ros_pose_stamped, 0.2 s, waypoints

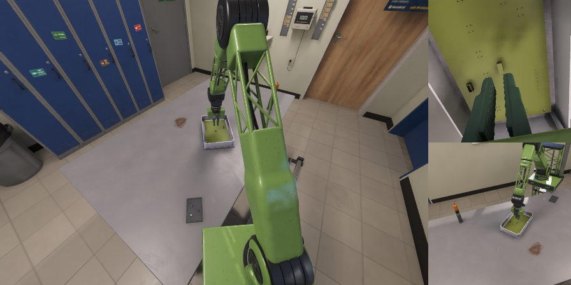R 834 120 75, 0 -1 -100, -6 100 -1, 13. Base. Head -4 46. Camera 20 189 745, 69 -5 -72, -7 -100 0
pose: {position: {x: 0.8343, y: 0.1198, z: 0.0752}, orientation: {x: 0.028, y: -1.000, z: 0.004, w: 0.001}}
gripper: {position: 0.0131}
base: {forward: 0.0000, left: 0.0000, turn_left: 0.000}
head: {pan: -0.069, tilt: 0.802}

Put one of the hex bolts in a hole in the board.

pose: {position: {x: 0.8346, y: 0.1206, z: 0.0804}, orientation: {x: 0.028, y: -1.000, z: 0.005, w: 0.001}}
base: {forward: 0.0001, left: -0.0001, turn_left: 0.000}
